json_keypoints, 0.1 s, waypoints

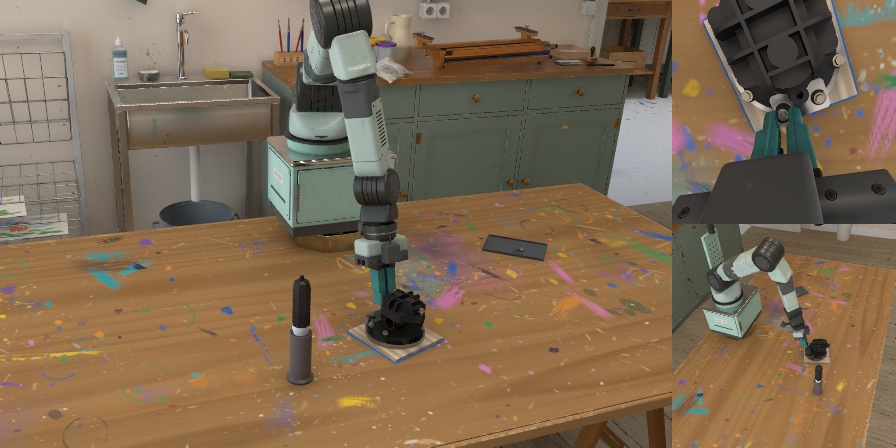R 422 -36 52, 26 2 -97, 15 -99 2, 11. Camera 1626 -619 775, -86 34 -39, 35 94 4
{"arm": {"points": [390.6, -37.8, 167.8, 419.5, -20.4, 51.6, 424.0, -50.8, 52.2]}}

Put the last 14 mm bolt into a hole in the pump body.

{"arm": {"points": [390.5, -37.9, 162.4, 420.2, -25.5, 46.4, 423.2, -45.8, 46.8]}}
